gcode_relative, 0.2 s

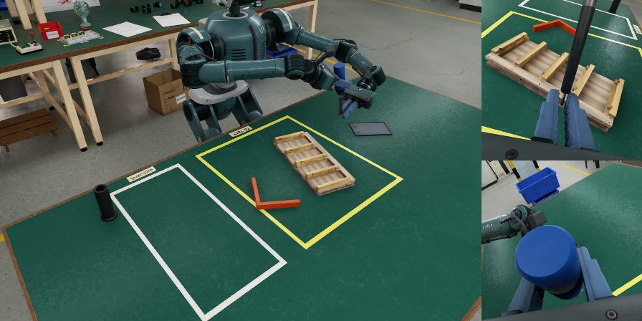R 568 29 1035, 25 89 -39, 94 -32 -14, 35. L 559 74 891, 8 -91 -42, -100 -9 -1, 9. Base. Camera 1223 -915 1535, -63 49 -60, 62 78 -1

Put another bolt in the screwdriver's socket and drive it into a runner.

T1 G91 G1 X0.0 Y0.0 Z0.0 A0.0 B0.0 C0.0 S1.5
T2 G91 G1 X0.0 Y0.0 Z0.0 A0.0 B0.0 C0.0 S14.1
